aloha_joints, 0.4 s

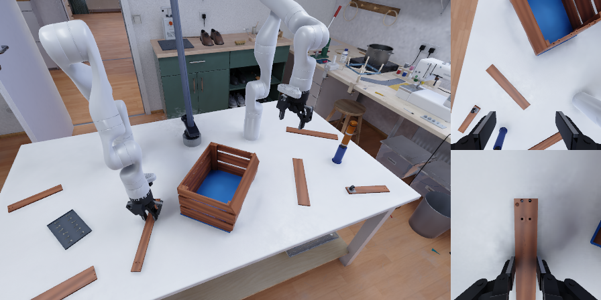R joints -3 36 -10 123 8 19 146, 426 -280 26, 3 7 -100, 37 93 7, 31. L joints -2 3 -4 105 0 72 68, 379 320 300, 0 0 -100, -94 -34 0, 85. Camera 1016 -216 807, -71 29 -64, 36 93 3
[-0.043, 0.050, -0.073, 1.836, 0.004, 1.254, 1.191, 1.00, -0.056, 0.636, -0.183, 2.149, 0.136, 0.333, 2.547, 0.36]

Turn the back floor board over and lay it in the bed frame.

[-0.043, 0.050, -0.073, 1.836, 0.004, 1.254, 1.191, 1.00, -0.082, 0.554, -0.210, 2.130, 0.100, 0.432, 2.545, 0.25]
